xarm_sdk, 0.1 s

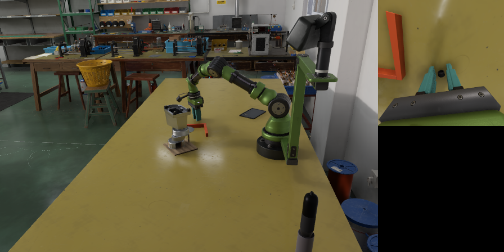R 399 -330 20, -9 -6 -99, 56 -83 0, 28. Camera 173 1244 648, 16 -91 -39, -99 -16 -4
arm.set_servo_cartesian([398.9, -329.6, 19.7, -180.0, 6.0, 34.0])
arm.set_gripper_position(254)

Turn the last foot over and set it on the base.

arm.set_servo_cartesian([398.0, -329.1, 17.7, -180.0, 6.0, 34.0])
